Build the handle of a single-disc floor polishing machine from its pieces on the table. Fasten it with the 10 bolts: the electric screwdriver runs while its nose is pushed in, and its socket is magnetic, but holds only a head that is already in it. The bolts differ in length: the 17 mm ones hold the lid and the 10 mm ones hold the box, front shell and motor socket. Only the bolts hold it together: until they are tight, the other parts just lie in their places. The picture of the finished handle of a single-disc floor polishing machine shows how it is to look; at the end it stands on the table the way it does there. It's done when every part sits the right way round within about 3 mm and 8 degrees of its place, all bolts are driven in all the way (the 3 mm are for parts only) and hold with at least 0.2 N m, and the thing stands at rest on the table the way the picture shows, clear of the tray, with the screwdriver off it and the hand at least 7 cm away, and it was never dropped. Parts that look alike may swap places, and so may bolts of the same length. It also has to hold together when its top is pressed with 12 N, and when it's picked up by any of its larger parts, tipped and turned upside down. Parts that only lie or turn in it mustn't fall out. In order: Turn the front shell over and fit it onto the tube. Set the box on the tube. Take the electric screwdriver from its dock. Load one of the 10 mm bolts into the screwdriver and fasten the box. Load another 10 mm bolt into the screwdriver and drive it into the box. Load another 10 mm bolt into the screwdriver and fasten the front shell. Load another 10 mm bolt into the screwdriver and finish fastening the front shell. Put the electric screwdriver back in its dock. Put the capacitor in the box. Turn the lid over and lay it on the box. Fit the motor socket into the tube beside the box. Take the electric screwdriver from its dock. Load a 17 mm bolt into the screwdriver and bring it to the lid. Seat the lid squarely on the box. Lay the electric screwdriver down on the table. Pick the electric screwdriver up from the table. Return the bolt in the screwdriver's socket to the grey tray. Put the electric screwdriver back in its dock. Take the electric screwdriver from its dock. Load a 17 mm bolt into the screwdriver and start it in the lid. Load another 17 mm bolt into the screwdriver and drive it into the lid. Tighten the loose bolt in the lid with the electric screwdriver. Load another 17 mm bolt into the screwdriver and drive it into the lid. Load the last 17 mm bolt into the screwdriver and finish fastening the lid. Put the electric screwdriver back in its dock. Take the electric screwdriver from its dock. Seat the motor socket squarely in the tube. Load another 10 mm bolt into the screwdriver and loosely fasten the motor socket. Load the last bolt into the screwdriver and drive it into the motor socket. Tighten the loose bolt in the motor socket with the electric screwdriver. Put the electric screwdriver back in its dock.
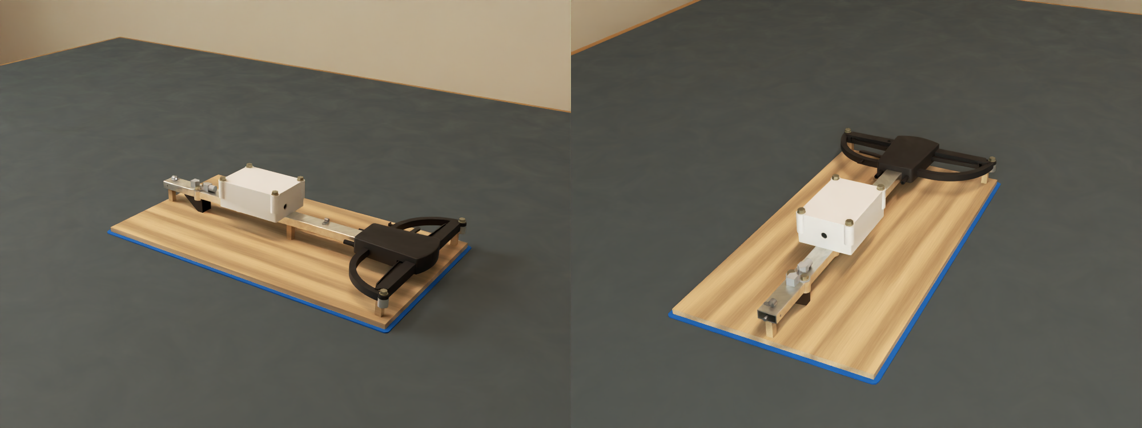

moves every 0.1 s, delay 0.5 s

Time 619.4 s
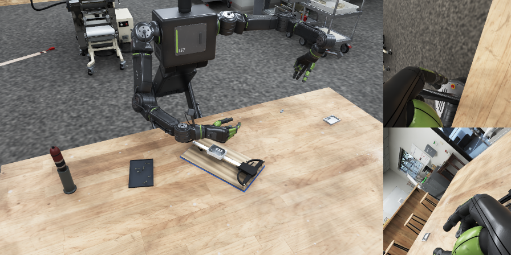C538 R545694504574500567567500426016t515525625i515569625m507543574r490540566l479539560e444699548 L638692595461586467501464407096t515512623i524394624m506394625r490460566l479461559e621640653

Le500487499
Re499506499
Le500487498
Re499506499
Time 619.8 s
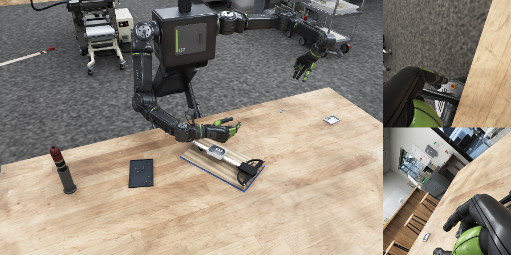C538 R545695504574500567567500426016t515525625i515569625m507543574r490540566l479539560e444700548 L638693595461586467501465407096t515512623i524394624m506394625r490460566l479461559e621638653

Le499485498
Re499506499
Le499483497
Re499505499 Le499484496
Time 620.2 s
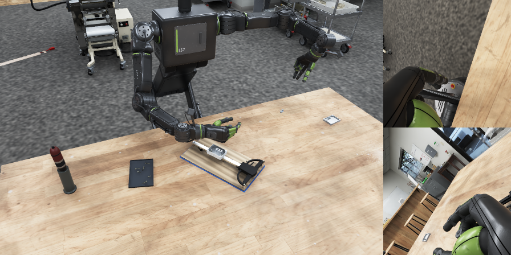C538 R545695504574500567567500426016t515525625i515569625m507543574r490540566l479539560e444700548 L638693595461586467501465406096t515512623i524394624m506394625r490460566l479461559e621635653

hold
Le499496499
hold
hold
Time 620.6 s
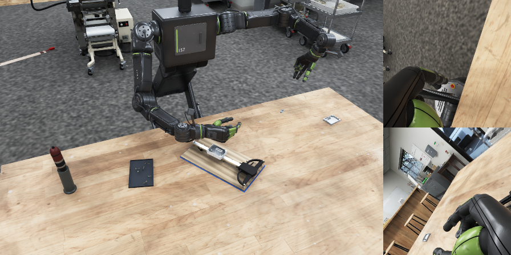C538 R545695504574500567567500426016t515525625i515569625m507543574r490540566l479539560e444700548 L638693595461586467501465406096t515512623i524394624m506394625r490460566l479461559e621632653

hold
hold
hold
hold
